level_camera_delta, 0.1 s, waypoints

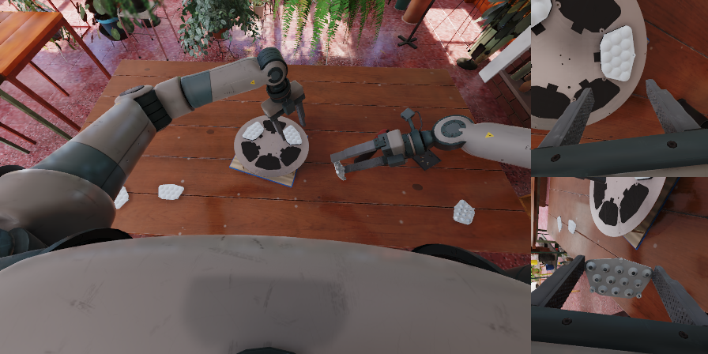R 241 527 299, -78 63 3, 63 78 7, 102. L 100 563 465, 33 94 -1, 82 -28 50, 78. Base. Camera 709, 0 90 43, 100 0 0

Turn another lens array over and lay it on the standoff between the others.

R450450520522490536490 L490460460489485457510 B499501500
